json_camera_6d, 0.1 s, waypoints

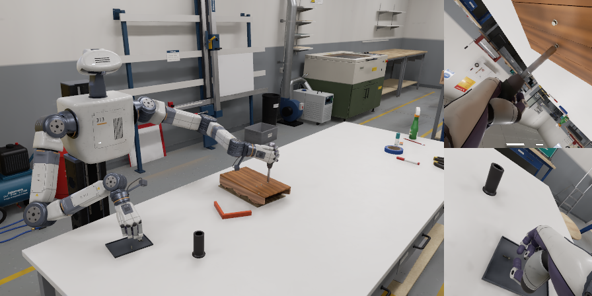R -317 334 1424, 7 94 33, 54 25 -80, 1, tips 18 36 106, 18 59 108, 6 44 75, -10 40 66, -21 39 59. L 262 31 1832, 67 -13 73, -70 -44 56, 0, tips 35 -64 103, 21 -39 66, 6 -37 66, -9 -31 64, -22 -30 63. Base. Camera 815, 3 -94 -33
{"right": {"position": [-0.317, 0.334, 1.424], "rotation": [0.838, -0.239, 0.491, 0.541, 0.245, -0.804], "gripper": 0.001, "thumb": [0.018, 0.036, 0.106], "index": [0.018, 0.059, 0.108], "middle": [0.006, 0.044, 0.075], "ring": [-0.010, 0.040, 0.066], "little": [-0.021, 0.039, 0.059]}, "left": {"position": [0.262, 0.031, 1.832], "rotation": [-0.245, 0.890, 0.386, -0.704, -0.436, 0.560], "gripper": 0.000, "thumb": [0.035, -0.064, 0.103], "index": [0.021, -0.039, 0.066], "middle": [0.006, -0.037, 0.066], "ring": [-0.009, -0.031, 0.064], "little": [-0.022, -0.030, 0.063]}, "base": [0.000, 0.000, 0.000]}

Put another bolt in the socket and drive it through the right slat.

{"right": {"position": [-0.317, 0.333, 1.424], "rotation": [0.835, -0.243, 0.494, 0.546, 0.251, -0.799], "gripper": 0.000, "thumb": [0.018, 0.035, 0.107], "index": [0.018, 0.059, 0.108], "middle": [0.006, 0.044, 0.075], "ring": [-0.010, 0.040, 0.065], "little": [-0.021, 0.040, 0.059]}, "left": {"position": [0.262, 0.031, 1.831], "rotation": [-0.246, 0.890, 0.383, -0.697, -0.437, 0.568], "gripper": 0.000, "thumb": [0.034, -0.066, 0.102], "index": [0.020, -0.045, 0.058], "middle": [0.004, -0.045, 0.061], "ring": [-0.010, -0.042, 0.055], "little": [-0.023, -0.041, 0.048]}, "base": [0.000, -0.001, 0.000]}
